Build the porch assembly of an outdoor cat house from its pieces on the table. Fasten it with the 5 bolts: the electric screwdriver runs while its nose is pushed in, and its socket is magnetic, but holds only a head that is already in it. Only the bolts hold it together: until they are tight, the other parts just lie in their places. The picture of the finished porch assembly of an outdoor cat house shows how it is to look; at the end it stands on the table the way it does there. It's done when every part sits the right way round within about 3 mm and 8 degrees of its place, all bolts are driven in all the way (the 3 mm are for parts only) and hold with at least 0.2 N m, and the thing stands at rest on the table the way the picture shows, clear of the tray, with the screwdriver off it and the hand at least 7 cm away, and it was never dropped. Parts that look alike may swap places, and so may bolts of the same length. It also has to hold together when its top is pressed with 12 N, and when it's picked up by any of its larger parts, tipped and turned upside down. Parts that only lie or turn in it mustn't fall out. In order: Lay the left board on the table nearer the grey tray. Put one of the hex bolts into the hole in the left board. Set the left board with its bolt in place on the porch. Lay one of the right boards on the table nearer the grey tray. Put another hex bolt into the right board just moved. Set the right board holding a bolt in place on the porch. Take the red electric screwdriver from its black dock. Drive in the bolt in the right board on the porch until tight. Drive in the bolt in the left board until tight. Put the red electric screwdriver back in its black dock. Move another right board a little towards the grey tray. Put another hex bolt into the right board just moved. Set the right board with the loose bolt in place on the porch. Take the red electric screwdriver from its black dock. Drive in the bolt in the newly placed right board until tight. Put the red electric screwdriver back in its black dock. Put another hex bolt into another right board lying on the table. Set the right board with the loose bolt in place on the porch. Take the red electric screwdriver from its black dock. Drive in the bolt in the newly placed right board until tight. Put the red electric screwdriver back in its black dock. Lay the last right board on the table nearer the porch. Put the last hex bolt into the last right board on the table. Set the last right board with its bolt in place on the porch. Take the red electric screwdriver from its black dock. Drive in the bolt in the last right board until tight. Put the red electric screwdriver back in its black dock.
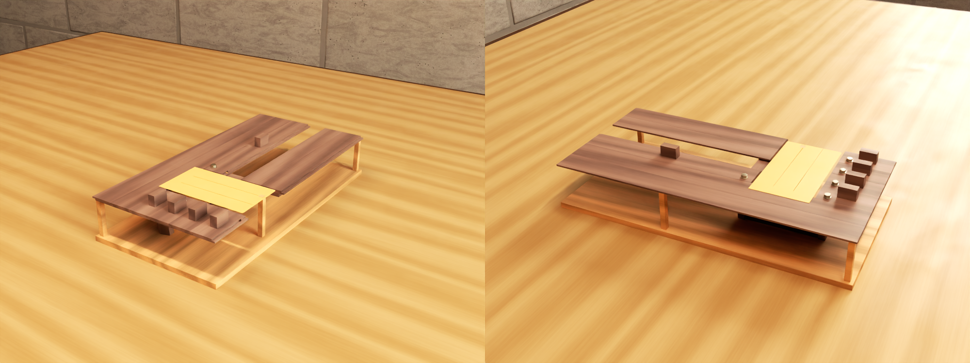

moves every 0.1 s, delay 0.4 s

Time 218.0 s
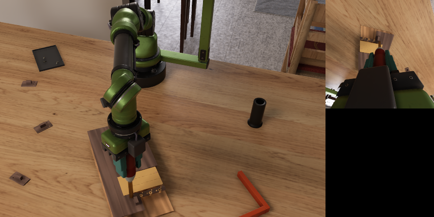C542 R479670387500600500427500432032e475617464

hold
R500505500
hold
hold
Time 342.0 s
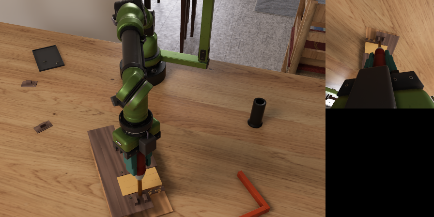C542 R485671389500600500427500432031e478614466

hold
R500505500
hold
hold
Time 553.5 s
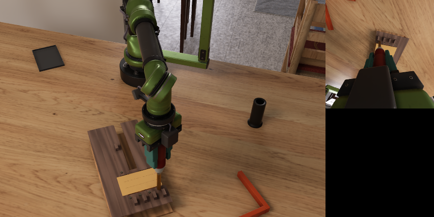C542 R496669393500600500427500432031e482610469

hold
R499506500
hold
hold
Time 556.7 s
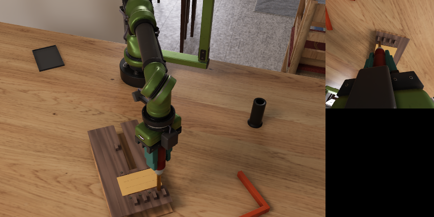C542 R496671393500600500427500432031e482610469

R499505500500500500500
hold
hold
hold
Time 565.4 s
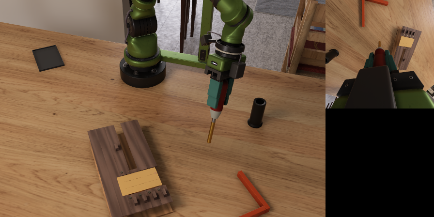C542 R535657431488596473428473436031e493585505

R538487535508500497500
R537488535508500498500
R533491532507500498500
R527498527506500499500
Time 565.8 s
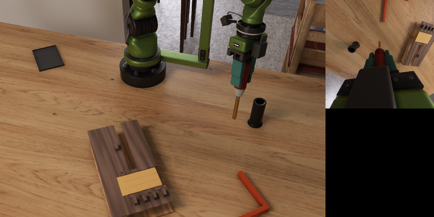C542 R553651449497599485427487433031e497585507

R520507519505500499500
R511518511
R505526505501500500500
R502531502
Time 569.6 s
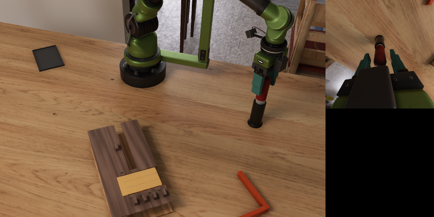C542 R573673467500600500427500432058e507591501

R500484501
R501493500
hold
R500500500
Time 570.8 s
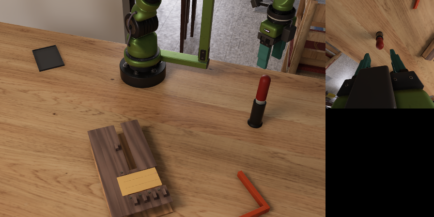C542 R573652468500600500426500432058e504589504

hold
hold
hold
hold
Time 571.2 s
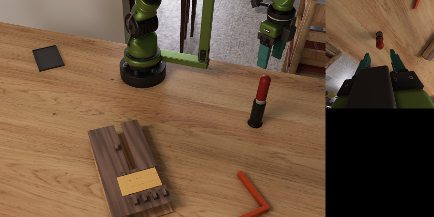C542 R573652468500600500426500432058e504589504

done
